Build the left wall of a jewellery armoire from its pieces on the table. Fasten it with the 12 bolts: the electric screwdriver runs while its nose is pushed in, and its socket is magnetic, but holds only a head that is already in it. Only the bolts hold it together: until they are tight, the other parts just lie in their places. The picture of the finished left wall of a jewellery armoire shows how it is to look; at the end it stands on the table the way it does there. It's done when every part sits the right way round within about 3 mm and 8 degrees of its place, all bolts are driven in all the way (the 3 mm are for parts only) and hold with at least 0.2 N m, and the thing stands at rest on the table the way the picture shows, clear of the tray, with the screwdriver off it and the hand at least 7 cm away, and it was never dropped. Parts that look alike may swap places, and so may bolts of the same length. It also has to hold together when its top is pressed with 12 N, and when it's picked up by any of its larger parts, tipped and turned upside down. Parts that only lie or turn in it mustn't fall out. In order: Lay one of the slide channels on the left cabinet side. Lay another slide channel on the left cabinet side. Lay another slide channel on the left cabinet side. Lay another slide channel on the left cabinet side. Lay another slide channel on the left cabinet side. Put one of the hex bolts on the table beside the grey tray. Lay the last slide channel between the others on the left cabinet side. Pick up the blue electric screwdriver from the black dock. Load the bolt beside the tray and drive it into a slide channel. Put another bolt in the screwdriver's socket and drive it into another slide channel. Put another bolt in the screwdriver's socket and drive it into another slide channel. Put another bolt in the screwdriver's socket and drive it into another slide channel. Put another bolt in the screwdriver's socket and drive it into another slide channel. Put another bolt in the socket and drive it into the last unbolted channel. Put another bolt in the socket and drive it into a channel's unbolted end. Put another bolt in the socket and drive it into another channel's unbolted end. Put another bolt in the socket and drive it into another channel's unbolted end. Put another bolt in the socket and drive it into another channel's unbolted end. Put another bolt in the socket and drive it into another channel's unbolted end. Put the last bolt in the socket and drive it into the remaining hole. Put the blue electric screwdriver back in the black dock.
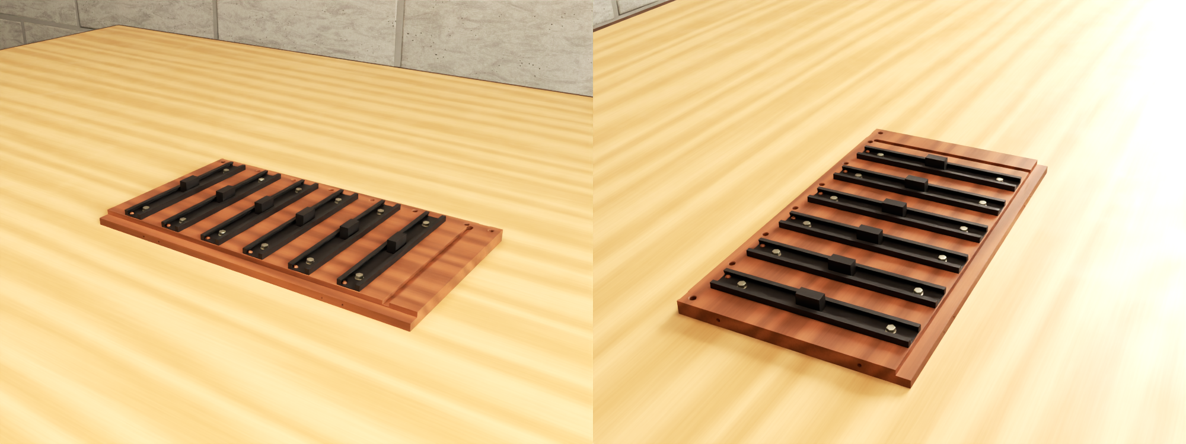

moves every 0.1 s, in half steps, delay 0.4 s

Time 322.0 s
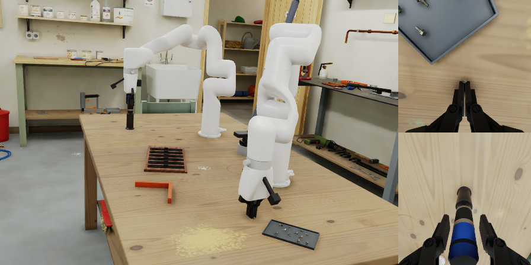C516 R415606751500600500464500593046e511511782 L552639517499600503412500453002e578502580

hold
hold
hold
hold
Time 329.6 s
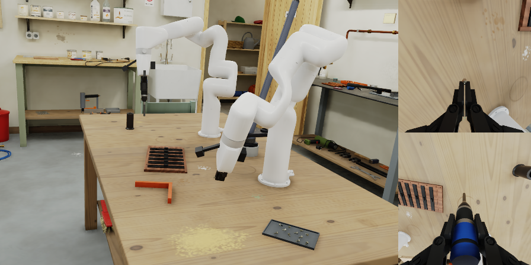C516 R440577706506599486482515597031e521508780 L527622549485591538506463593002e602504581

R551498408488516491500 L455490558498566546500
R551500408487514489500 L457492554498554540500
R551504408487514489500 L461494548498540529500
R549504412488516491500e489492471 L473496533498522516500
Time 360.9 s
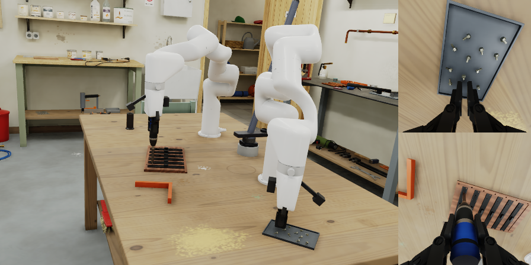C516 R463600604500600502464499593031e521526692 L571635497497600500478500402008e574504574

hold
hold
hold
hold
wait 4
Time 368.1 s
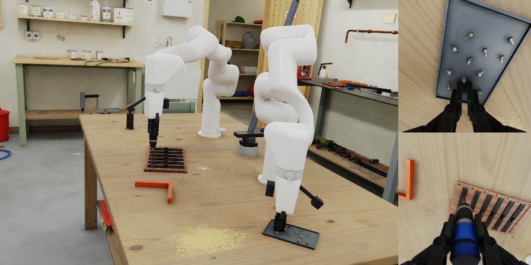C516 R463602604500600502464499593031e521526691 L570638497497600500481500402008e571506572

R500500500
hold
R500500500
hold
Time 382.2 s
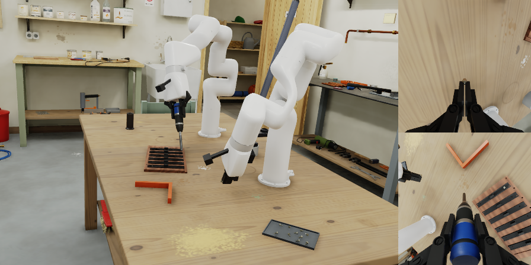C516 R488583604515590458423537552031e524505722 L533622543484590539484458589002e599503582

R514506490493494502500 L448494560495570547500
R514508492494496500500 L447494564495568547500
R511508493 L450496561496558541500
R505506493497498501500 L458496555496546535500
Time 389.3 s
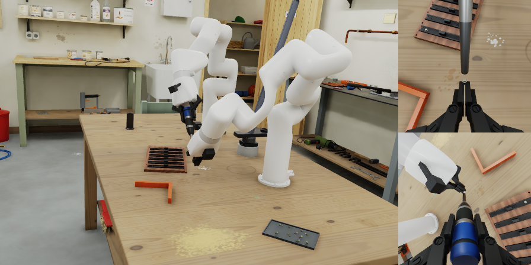C516 R497586600520581445416543533031e524504724 L507619574478580557593500536002e603509564

R503502497
R503502499
hold
R501502498
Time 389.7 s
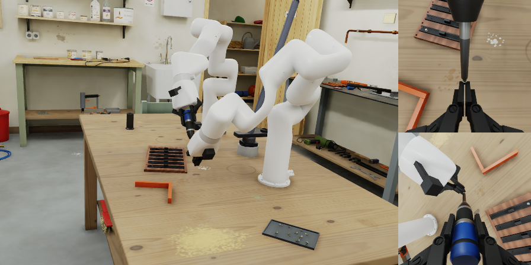C516 R498589598520581445416543533031e525505722 L507619574478580557593500536002e603509564

hold
hold
hold
hold
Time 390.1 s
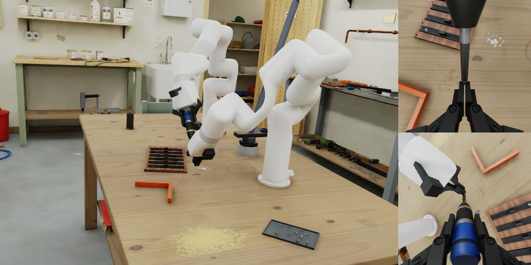C516 R498589598520581445416543533031e525506721 L507619574478580557593500536002e603509564

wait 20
R500500500500502500500
R501500498503512492500
R501502498506524485500
R500502500510542472500e510502495
R500500500514560461500
R500500500518574451500
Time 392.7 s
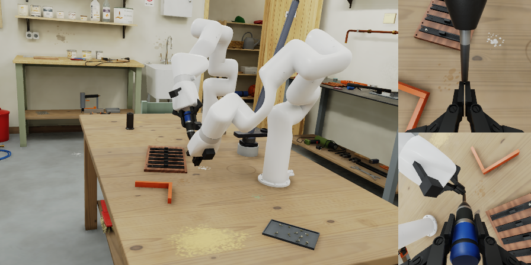C516 R498590597520581445416543533031e525506721 L507619574478580557593500536002e603509564

R500500500521580448500
R500500500521580448500
R502500501521580448500
R500500500517572453500
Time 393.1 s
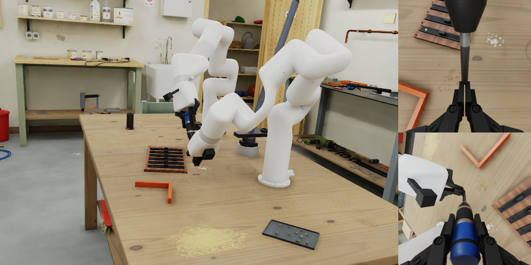C516 R498590597520582446440554559031e526506720 L507619574478580556593500536002e603509564

R501500498514560461500
R501500498507528481500
R500498500499496504500
R502500501497488509500
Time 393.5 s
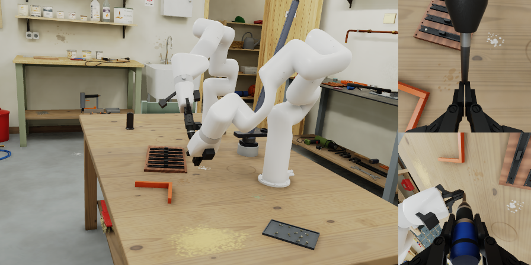C516 R498590597520582447506553584031e527506719 L507619574478580556593500536002e603509564

R500500500
hold
hold
hold
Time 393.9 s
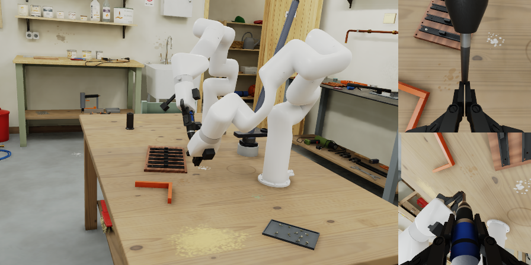C516 R498590597520582447533546583031e527506719 L507619574478580556593500536002e603509564

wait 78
L500500500502500501514
L500500500502500501509
hold
hold
R497492503 L503498492
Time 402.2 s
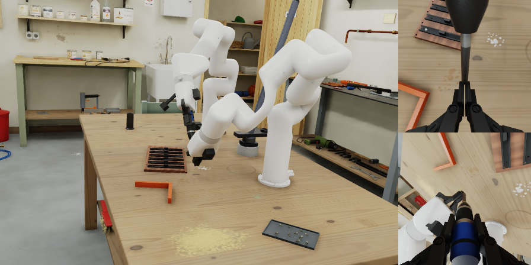C516 R498590597520582447530547583031e527506719 L507619574478580556593500536002e603509564

R494480511 L509498480
R480472518503496503500 L520496463500494496494
R462474529509488510500 L535498447502478484500
R441486534518478520500 L548502439502462471500
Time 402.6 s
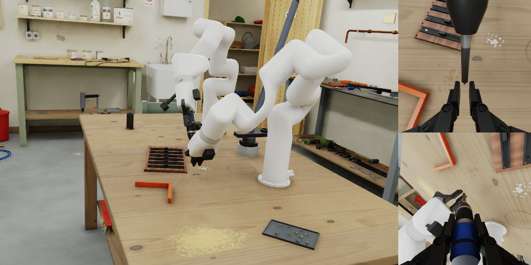C516 R498590597519582447530547583031e527506719 L507619574478579557593500536015e603509564

R422496533526468527500e500512470 L558506436504444459500
R411506533535460532500 L560506435505432453500
R408512536540454532500 L559508438505430453500
R408512536539454527500 L556510442504428455500
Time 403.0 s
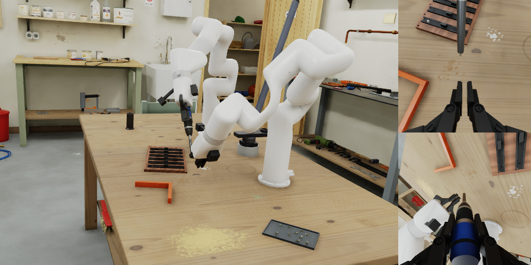C516 R496587600519584449527546585031e526505722 L511619568478580556592498540008e605509566

R414522537537458520500 L552508445504426455500
R434536529531466515500 L549506448503424456500
R465550515520478509500 L546506449503424458500
R488550504511488506500 L546506451502422460500
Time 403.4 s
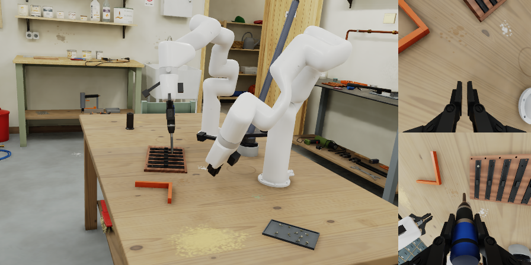C516 R479587608511595472496528596031e525509713 L523620554480585549562472574008e604505577

R497540501 L545504453499420461500
R500520500 L544504455498422465500
L544506455499420468500
R503502499 L546508451498418470500
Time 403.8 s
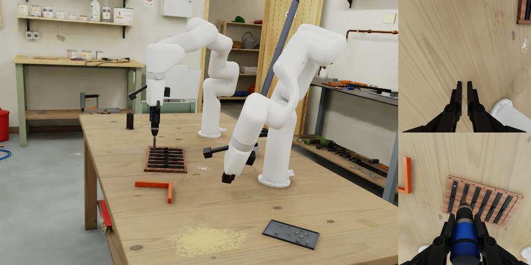C516 R463594615501600499466501594031e522516702 L535622541483590540495459591008e600503582

L546508451496418471500
L547508453495418473500
L545506453496418475500
L548506450496414477500
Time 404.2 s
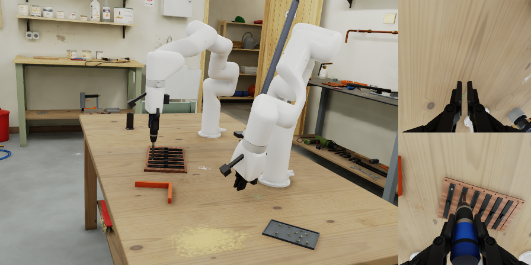C516 R462600615499600501464499593031e523517701 L545623531487594530435468569008e598502586

L550508450495416479500
L555510448492414480500
L555508443491414484500
L559508438490416486500
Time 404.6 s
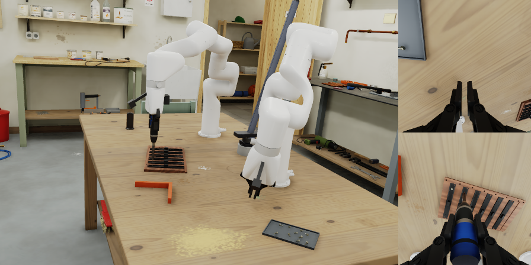C516 R463600615499600501464499593031e523517700 L553624522490597522405484525008e594502586

L564514436491418488500
L558522440493428491500
L543532454493446495500
L526538469495466496500
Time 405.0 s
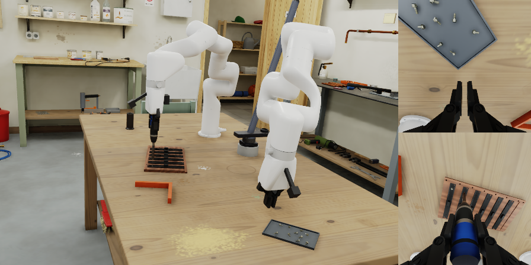C516 R463600615499600501464499593031e523517701 L566626509494599511410499456008e589501584

L514534486497486497500
L502522494
hold
L497502501
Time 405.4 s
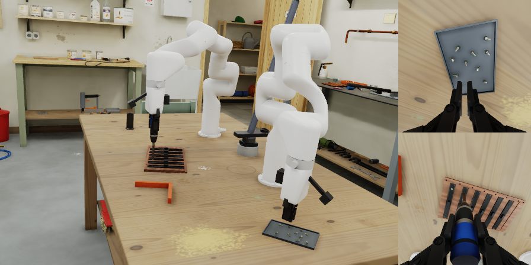C516 R463600615499600501464499593031e523517701 L577630497496600503444501417008e578503576

hold
hold
hold
hold
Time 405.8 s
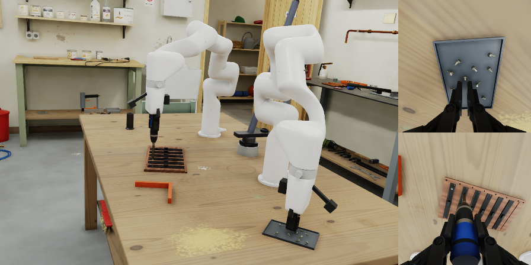C516 R463600615499600501464499593031e523517701 L579635495498600502450500413008e573505571

hold
hold
hold
hold
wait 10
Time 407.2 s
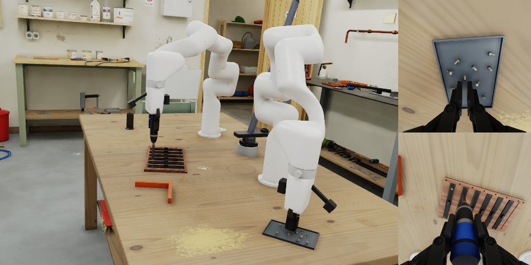C516 R463600615499600501464499593031e523517701 L579635495498600502450500414008e573505572

hold
hold
hold
hold
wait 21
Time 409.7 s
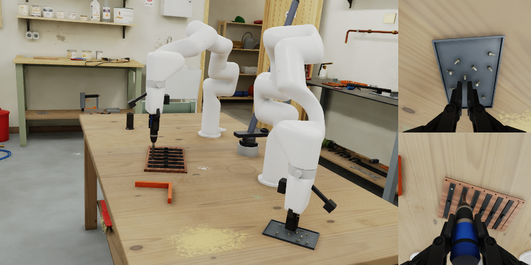C516 R463600615499600501464499593031e523517701 L579635495498600502450500414008e573505572

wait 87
R500502500 L500504500500498500500e490502498
R500508500 L500510500500496500500
R501512503 L500514500500496500500
R501508503 L501510498
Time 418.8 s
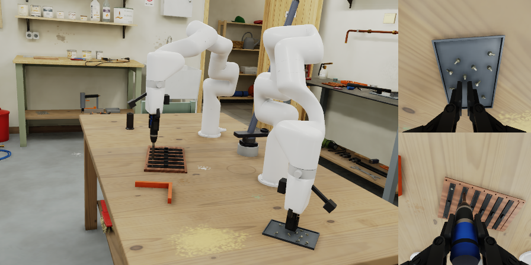C516 R463600615499600501464499593031e523517701 L579635495498600502450500414008e573505572

L500506500
R501498498 L501504498
R501500498 L500504500
L500504500
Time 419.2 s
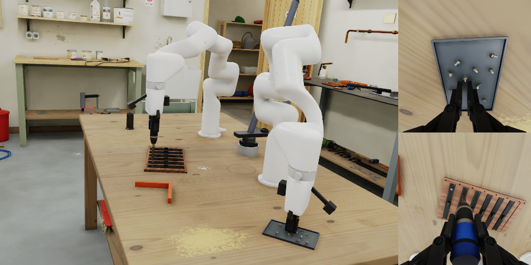C516 R463602615500600501464499593031e523518700 L579637495497600502452500413008e571506570

R500502500
hold
hold
R500502500
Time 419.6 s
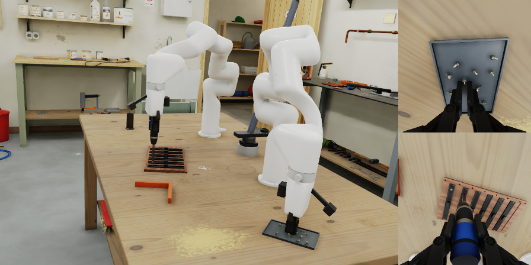C516 R463602615499600501464499593031e523518700 L579638495497600502452500412008e570507569

hold
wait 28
R500500500 L500504500500500500495
R499498502
hold
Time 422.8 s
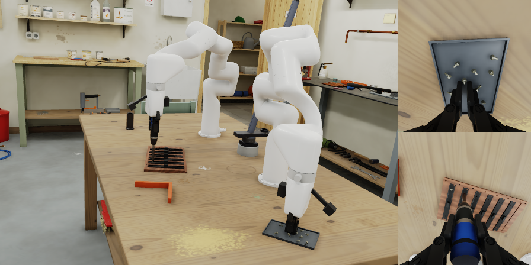C516 R463602615499600501464499593031e523518700 L579638495498600502452500412008e570507569

R497498501
L501498503
R500500500
L499504502
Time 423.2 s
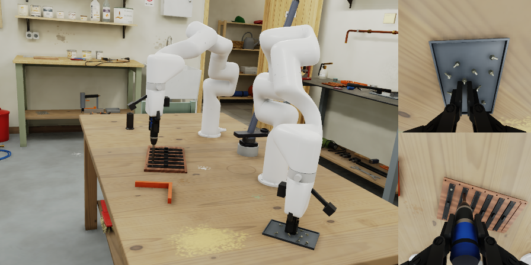C516 R463602615499600501464499593031e523518700 L579638495498600501452500412004e570507569

R500500500
hold
hold
hold
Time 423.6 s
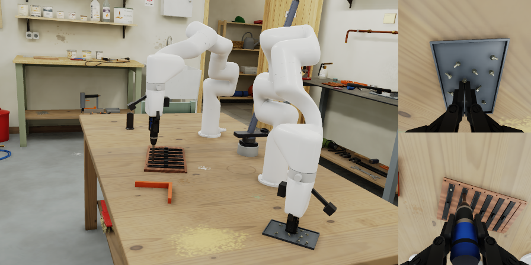C516 R463603615499600501464499593031e523518700 L579638495498600502452500412002e570506570

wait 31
R499500502
R499504502
R501506503
R501508503
R502512505
R500518504503500499500
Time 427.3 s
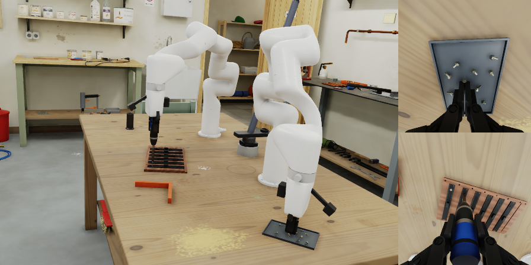C516 R463603615499600501464499593031e523518700 L579638495498600501452500412002e570507569

R500520504
R503518503
R503518503
hold
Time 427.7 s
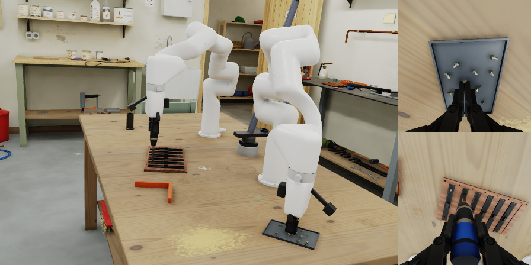C516 R463604615499600500464500593031e523517701 L579638495498600501452500412002e570507569

hold
hold
hold
hold
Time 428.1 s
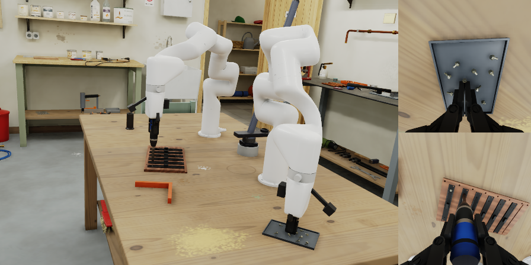C516 R462604615500600500464500593031e523518700 L579638495498600501452500412002e570507569

R503516503
R503518503
hold
hold
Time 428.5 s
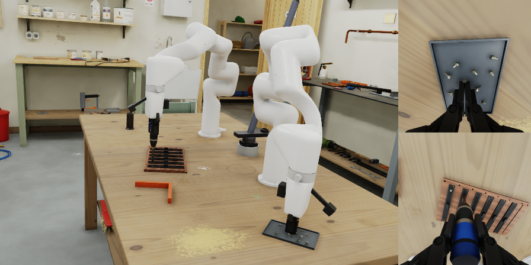C516 R462605615500600500464500593031e522518700 L579638495498600501452500412002e570507569

hold
R503518503
hold
hold
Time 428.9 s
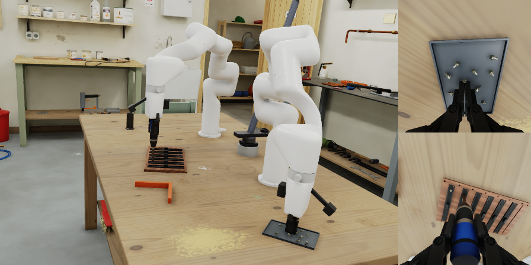C516 R462605615500600500464500593031e523518700 L579638495498600501452500412002e570507569

hold
R504518506
hold
hold
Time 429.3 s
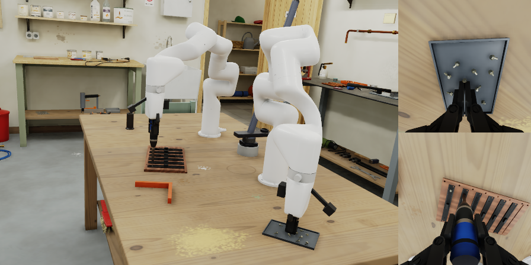C516 R462605615500600500464499593031e522518700 L579638495498600501452500412002e570507569

hold
R503518503
hold
R502518505
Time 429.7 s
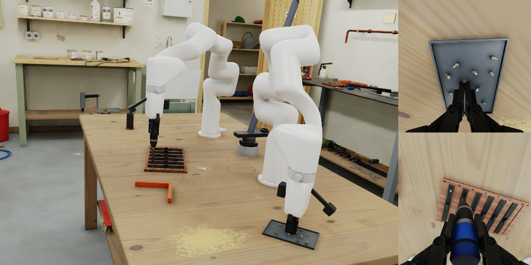C516 R463605615499600500464500593031e523518700 L579638495498600501452500412002e570507569

hold
hold
hold
hold
